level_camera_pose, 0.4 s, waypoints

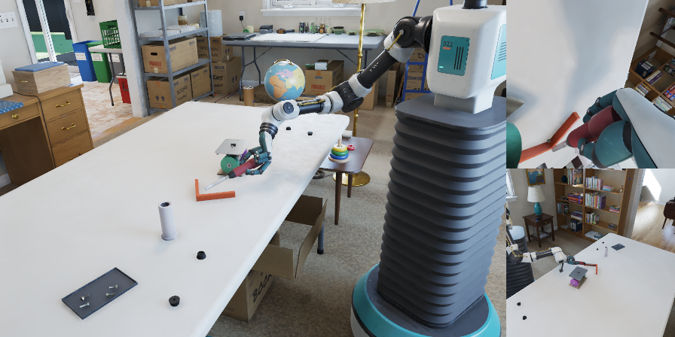R -51 607 1299, -83 31 -46, 55 58 -61, 23, tips 16 31 123, 23 68 125, 6 69 124, -10 43 56, -22 42 51. Base. Camera 682, -2 43 90, 100 4 0
R487652575417531454555558439023t500500500i500500500m500500500r500500500l500500500 B500500500

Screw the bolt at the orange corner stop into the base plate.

R488652575417531454555558439009t498516495i499493499m501487495l501499500
